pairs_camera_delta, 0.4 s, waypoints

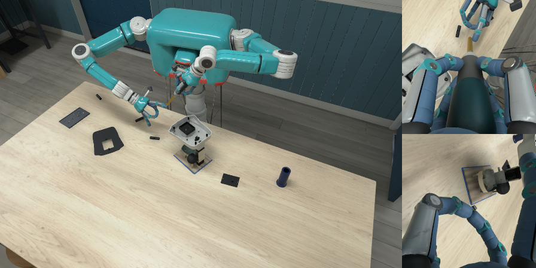R -217 -93 1340, 79 56 26, -18 61 -77, 0, tips 0 -5 111, 75 0 122, 0 6 111, -85 0 118. L -88 -196 1163, -54 44 72, -65 -76 -2, 22, tips 0 20 122, 17 0 123, 0 -16 123, -18 0 123. Base. Camera 1079, -1 -67 -74

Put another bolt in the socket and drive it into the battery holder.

R: position x=+2 y=+0 z=-1 rotation rx=-0.8 ry=+0.2 rz=-0.5 thumb thumb_x=+0 thumb_y=+9 thumb_z=-8 index index_x=+0 index_y=+0 index_z=+0 middle middle_x=+0 middle_y=-16 middle_z=-14 ring ring_x=-1 ring_y=+0 ring_z=-1 | L: position x=+0 y=+0 z=+1 rotation rx=+0.1 ry=+0.0 rz=+0.0 grip=-15 thumb thumb_x=+2 thumb_y=-22 thumb_z=-13 index index_x=-31 index_y=-1 index_z=-22 middle middle_x=+8 middle_y=+33 middle_z=-26 ring ring_x=+29 ring_y=-1 ring_z=-19 | base forward=+0 left=+0 turn_left=+0.0
